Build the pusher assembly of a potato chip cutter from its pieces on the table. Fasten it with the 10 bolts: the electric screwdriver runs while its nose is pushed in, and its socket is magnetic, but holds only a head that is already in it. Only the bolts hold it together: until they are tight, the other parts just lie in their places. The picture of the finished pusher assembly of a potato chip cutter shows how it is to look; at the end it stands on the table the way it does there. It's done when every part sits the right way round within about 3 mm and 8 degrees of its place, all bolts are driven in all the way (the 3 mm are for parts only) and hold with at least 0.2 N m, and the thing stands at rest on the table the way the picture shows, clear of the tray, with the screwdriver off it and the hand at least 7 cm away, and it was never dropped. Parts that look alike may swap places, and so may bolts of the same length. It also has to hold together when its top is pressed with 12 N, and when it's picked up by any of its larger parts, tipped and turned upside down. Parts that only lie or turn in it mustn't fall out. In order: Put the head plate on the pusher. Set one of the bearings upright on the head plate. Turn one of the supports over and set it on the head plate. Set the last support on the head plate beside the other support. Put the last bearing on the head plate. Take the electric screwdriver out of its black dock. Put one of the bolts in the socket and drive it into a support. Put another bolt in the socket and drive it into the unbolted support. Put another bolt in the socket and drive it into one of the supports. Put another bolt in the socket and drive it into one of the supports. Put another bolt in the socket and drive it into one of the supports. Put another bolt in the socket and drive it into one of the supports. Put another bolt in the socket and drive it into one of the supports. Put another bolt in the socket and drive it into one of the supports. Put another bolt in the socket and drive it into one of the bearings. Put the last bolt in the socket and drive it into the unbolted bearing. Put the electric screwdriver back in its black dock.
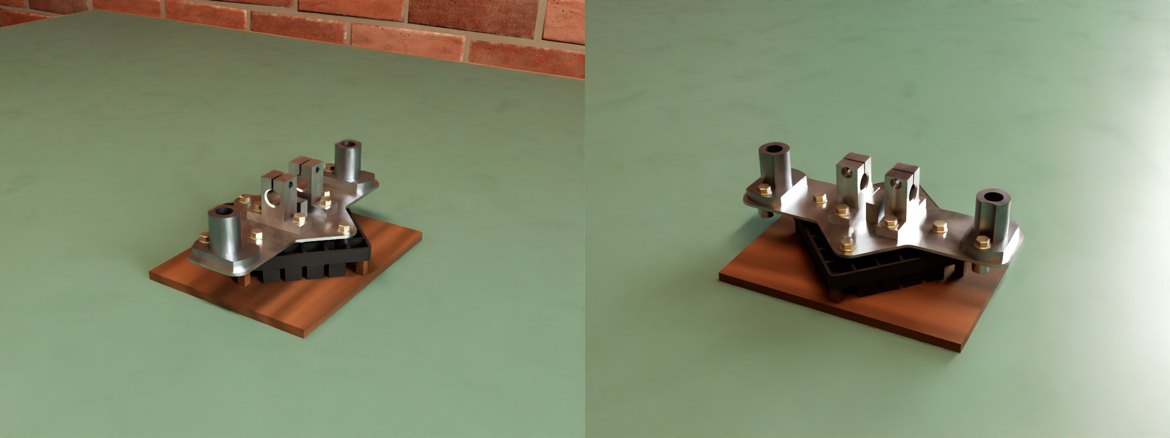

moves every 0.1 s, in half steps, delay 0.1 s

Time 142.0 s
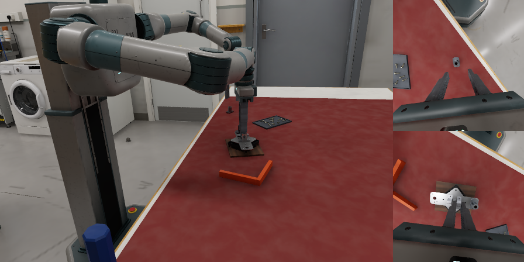C522 R539607504499600500498500600014e505534426 L541607610500600500432500573059e490513672

hold
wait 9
R498500500
R498502500
hold
R496502500
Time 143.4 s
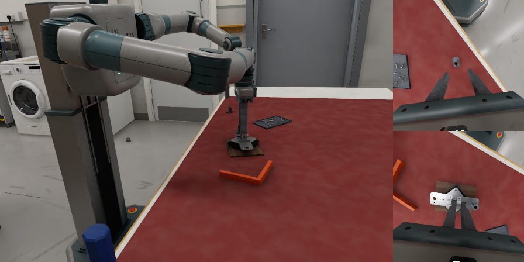C522 R539608504499600500498500600014e505534426 L541607610500600500432500573059e490513672

R496504500
R498504500
hold
hold
R498500500
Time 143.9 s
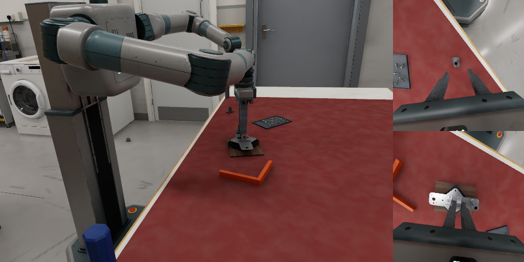C522 R539609504499600500498500600014e505535427 L541607610500600500432500573059e490513672

hold
R496500500
hold
R496500498
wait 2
R496500500
